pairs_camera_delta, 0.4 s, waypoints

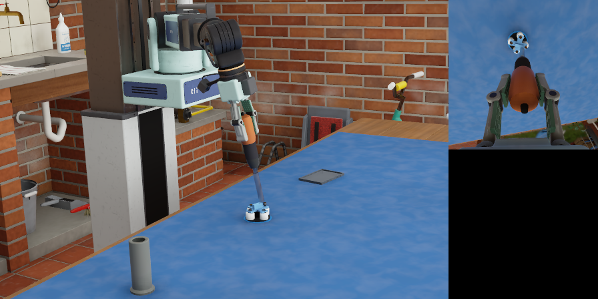R 53 -43 1755, 24 93 28, 53 -37 76, 37. Base. Camera 1379, -4 -97 -25

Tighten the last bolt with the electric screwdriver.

position x=+32 y=-13 z=+29 rotation rx=-7.5 ry=-0.7 rz=+5.3 grip=-18 | base forward=+0 left=+0 turn_left=+0.0
